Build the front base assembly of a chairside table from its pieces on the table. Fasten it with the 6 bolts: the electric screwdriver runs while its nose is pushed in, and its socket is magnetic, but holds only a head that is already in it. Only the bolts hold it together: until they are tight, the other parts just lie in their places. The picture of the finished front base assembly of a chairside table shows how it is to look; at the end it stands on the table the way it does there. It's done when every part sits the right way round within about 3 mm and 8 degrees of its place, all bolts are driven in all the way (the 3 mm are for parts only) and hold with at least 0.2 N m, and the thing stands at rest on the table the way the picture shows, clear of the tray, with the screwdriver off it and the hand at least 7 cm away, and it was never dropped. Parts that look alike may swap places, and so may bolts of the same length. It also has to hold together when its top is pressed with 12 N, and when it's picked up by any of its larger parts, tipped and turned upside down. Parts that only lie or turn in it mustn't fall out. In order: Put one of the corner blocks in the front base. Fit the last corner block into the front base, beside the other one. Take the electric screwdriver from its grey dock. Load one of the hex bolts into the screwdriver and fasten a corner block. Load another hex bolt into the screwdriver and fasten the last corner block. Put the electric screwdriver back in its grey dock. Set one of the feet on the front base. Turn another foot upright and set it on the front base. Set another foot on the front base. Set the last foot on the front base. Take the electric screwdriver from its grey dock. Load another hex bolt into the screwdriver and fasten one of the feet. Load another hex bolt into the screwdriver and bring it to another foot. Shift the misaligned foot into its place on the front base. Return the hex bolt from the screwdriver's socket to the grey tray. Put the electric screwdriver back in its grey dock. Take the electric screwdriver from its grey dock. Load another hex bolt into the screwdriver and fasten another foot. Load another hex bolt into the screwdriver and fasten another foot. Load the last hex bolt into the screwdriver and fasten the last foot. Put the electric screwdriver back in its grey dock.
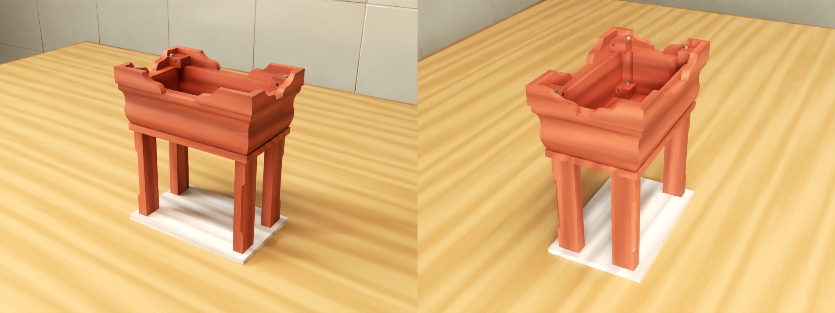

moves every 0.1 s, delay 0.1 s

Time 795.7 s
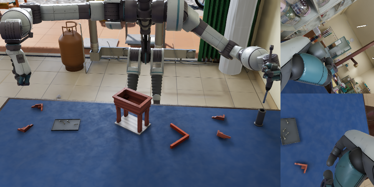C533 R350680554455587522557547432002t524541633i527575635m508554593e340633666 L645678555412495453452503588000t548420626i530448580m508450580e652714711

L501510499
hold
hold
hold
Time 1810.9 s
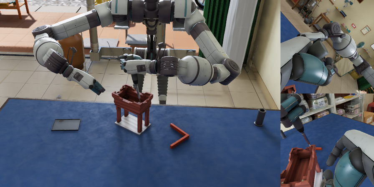C533 R448693556553575540560500420002t525542633i527575635m509555593e356665656 L477663573450521584585492552000t548420626i530448580m507450580e617693598

hold
hold
Lm500498496
hold
hold
hold
Lm501498496
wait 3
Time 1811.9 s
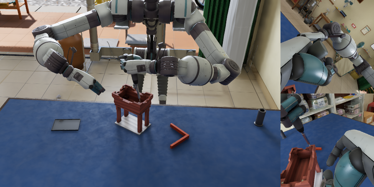C533 R448693556553575540560500420002t525542633i527575635m509555593e356665656 L477663573450521584585492552000t548420626i530448580m508450581e617693598

hold
hold
Lm500498495
hold
Lm499498495
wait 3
Lt496492493
hold
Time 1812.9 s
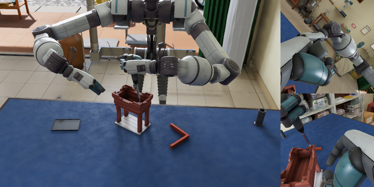C533 R448693556553575540560500420002t525542633i527575635m509555593e356665656 L477663573450521584585492552000t547420625i530448580m507450580e617693598

hold
Lt496492494
Lm500497496
hold
Lt496492495
hold
Lm501498495
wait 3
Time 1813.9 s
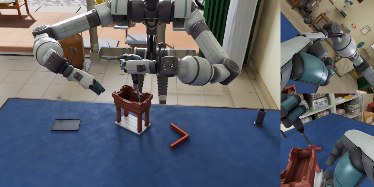C533 R448693556553575540560500420002t525542633i527575635m509555593e356665656 L477663573450521584585492552000t547420626i530448580m508450581e617693598

hold
L502499500
L505500500500500500500m500498495
L506501500
L504503500
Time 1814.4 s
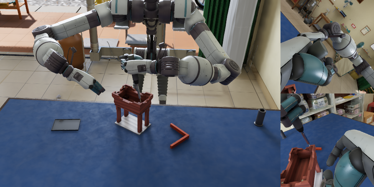C533 R448693556553575540560500420002t525542633i527575635m509555593e356665656 L479663573450521584585492552000t547420626i530448580m508450580e618694599

L501502500m499498496
L499503500
L499503500
L500503499
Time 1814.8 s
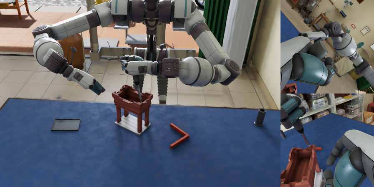C533 R448693556553575540560500420002t525542633i527575635m509555593e356665656 L479665573450521584585492552000t547420626i530448580m507450580e618695599

L501502500
L501501500
L500501501
L499501501m500498495
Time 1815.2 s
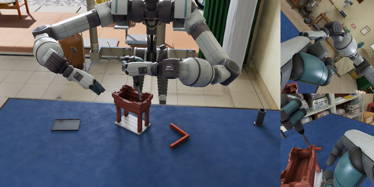C533 R448693556553575540560500420002t525542633i527575635m509555593e356665656 L479666573450521584585492552000t547420626i530448580m507450580e618695600

L498501502
hold
L499500501
L499499501m501498496
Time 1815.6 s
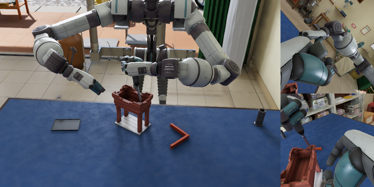C533 R448693556553575540560500420002t525542633i527575635m509555593e356665656 L479666573450521584585492552000t547420626i530448580m507450580e618695600

L499499501
L499499501
L499500501
L499500502
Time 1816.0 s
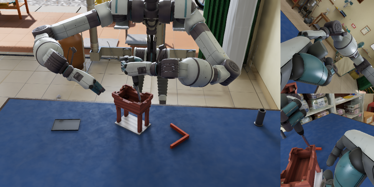C533 R448693556553575540560500420002t525542633i527575635m509555593e356665656 L478666574450521584585492552000t547420626i530448580m508450580e618695600

L500500501
L501500499m500498496
hold
L501500499
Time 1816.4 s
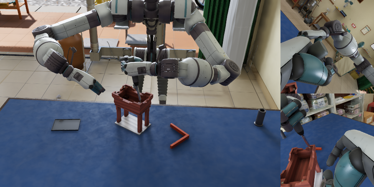C533 R448693556553575540560500420002t525542633i527575635m509555593e356665656 L478666573450521584585492552000t547420626i530448580m508450580e618695600

L501500499
Lm499498496
hold
hold
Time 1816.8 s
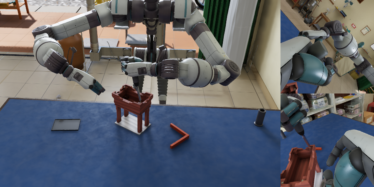C533 R448693556553575540560500420002t525542633i527575635m509555593e356665656 L478666573450521584585492552000t547420626i530448580m507450581e618695600

hold
hold
Lt496492495
Lm500498496
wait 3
Lm501498496
Lt496492494
hold
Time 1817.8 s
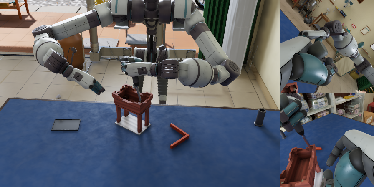C533 R448693556553575540560500420002t525542633i527575635m509555593e356665656 L478666573450521584585492552000t548420626i530448580m508450581e618695600

hold
hold
Lm500498495
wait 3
Lm499498496
hold
hold
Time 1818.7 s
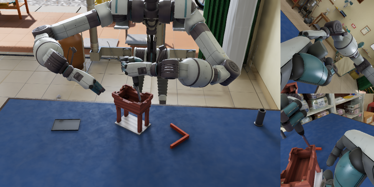C533 R448693556553575540560500420002t525542633i527575635m509555593e356665656 L478666573450521584585492552000t548420626i530448580m507450580e618695600

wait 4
Lm500497495
hold
hold
Lt496492494i501495490m501498496
hold
hold
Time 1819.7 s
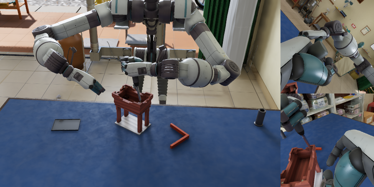C533 R448693556553575540560500420002t525542633i527575635m509555593e356665656 L478666573450521584585492552000t548420626i530448580m508450581e618695600

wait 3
Lm500498495
hold
hold
Lt496491494
hold
Lm499498496
hold
hold
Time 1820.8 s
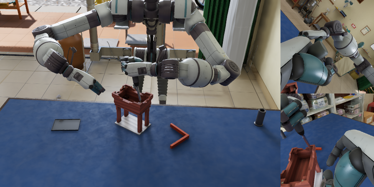C533 R448693556553575540560500420002t525542633i527575635m509555593e356665656 L478666573450521584585492552000t548420626i530448580m507450580e618695600

Lt496492493
hold
L502499499500500501500
L504498498500500502500i502495490m500497496
L505497497501500502500
L505497497501500502500
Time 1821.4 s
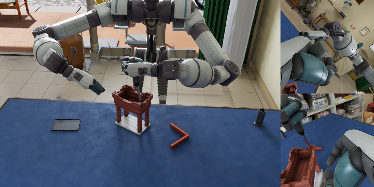C533 R448693556553575540560500420002t525542633i527575635m509555593e356665656 L479666573449519584585493552000t547420625i530448580m507450581e618697601

L504497497501500502500
L504497497501500502500m501498495
L504497496501500503500
L505497496502500503500t496492495
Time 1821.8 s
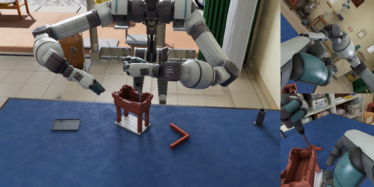C533 R448693556553575540560500420002t525542633i527575635m509555593e356665656 L481665571449515585585495552000t548420625i530448580m508450581e618699602

L505497497502500502500e502501501
L505497497501500502500m500498495
L504498497501500502500i501494490
L504499497501500502500
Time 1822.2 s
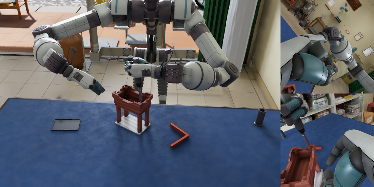C533 R448693556553575540560500420002t525542633i527575635m509555593e356665656 L483663570448510585585497552000t548420626i530448580m508450580e618700603

L505499497502500503500
L505499497
L504500497501500502500m499498495
L502500498
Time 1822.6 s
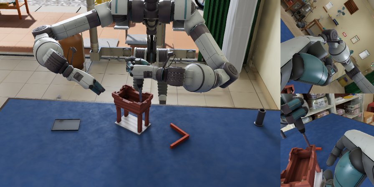C533 R448693556553575540560500420002t525542633i527575635m509555593e356665656 L485663568448506585585498552000t548420626i530448580m508450580e618702604

L501501499500500501500
L501500499
hold
hold
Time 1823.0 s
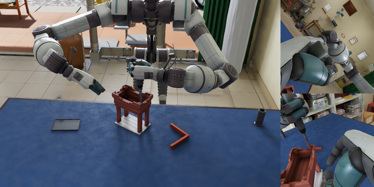C533 R448693556553575540560500420002t525542633i527575635m509555593e356665656 L485663568448504585585499553000t548420626i530448580m507450580e618703605

hold
Lm500498496
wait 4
Lm501498496
hold
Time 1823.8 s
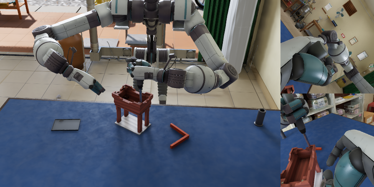C533 R448693556553575540560500420002t525542633i527575635m509555593e356665656 L485663568448504585585499553000t548420626i530448580m508450580e618703605

hold
hold
hold
hold
Lm500498495
hold
Lm499498495
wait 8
Lm500497496
hold
hold
hold
hold
hold
Lm501498495
hold
hold
hold
Lm500498495
hold
hold
hold
hold
Lm499498495
Li501495490
hold
hold
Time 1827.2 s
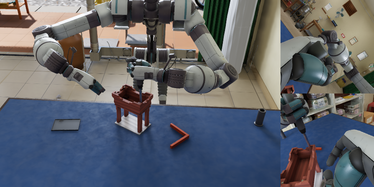C533 R448693556553575540560500420002t525542633i527575635m509555593e356665656 L485663568448504585585499553000t548420626i530448580m507450580e618703605

hold
Lm500498496
L502499499500500501500
L503499498501500502500
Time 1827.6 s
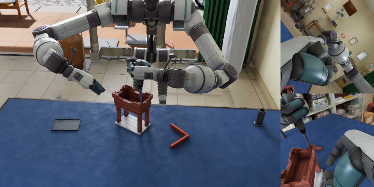C533 R448693556553575540560500420002t525542633i527575635m509555593e356665656 L485663568448504585585499553000t548420626i530448580m507450580e618704605

L503500498
hold
L500500500
hold
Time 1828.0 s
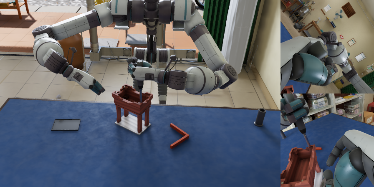C533 R448693556553575540560500420002t525542633i527575635m509555593e356665656 L486663567447501585585500553000t548420626i530448580m507450580e618705606

L499501500500500500500
Lm501498496
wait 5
Lm500498496
hold
Lm499497496
hold
hold
Lm500498495
